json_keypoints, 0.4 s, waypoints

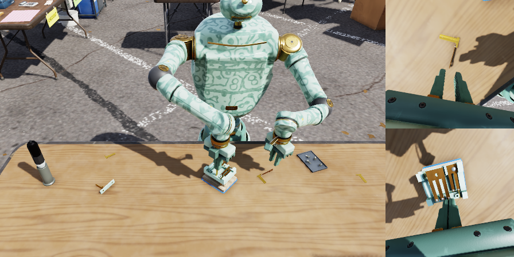R 569 -100 867, 0 -1 -100, 66 75 0, 0. L 502 140 828, -4 -2 -100, -88 -48 5, 20. Base. Camera 1359 -204 1695, -78 1 -63, 1 100 0
{"right": {"points": [568.7, -99.7, 987.4, 561.9, -108.0, 867.5, 575.4, -92.8, 867.4]}, "left": {"points": [507.0, 142.9, 947.8, 484.6, 130.7, 828.9, 519.2, 149.7, 826.9]}, "base": [0.0, 0.0, 0.000]}

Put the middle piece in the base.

{"right": {"points": [567.8, -100.6, 977.9, 561.1, -108.8, 858.0, 574.4, -93.9, 857.9]}, "left": {"points": [507.0, 142.9, 947.8, 484.5, 130.7, 828.9, 519.1, 149.7, 827.0]}}
